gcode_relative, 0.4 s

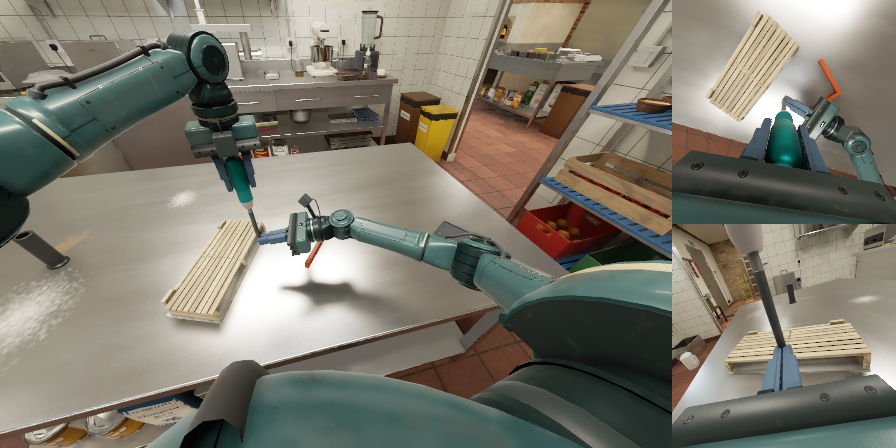R 552 2 105, 27 95 -17, 96 -27 0, 1. L 554 12 275, 2 0 -100, 0 -100 0, 35. Base. Head -21 42. Camera 108 -30 522, 69 -26 -67, -35 -93 0

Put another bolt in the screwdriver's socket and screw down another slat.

T1 G91 G1 X-1.0 Y0.6 Z-0.2 A0.0 B0.0 C0.0 S0.0
T2 G91 G1 X-0.4 Y0.5 Z-0.4 A-0.1 B-0.2 C-12.4 S0.0
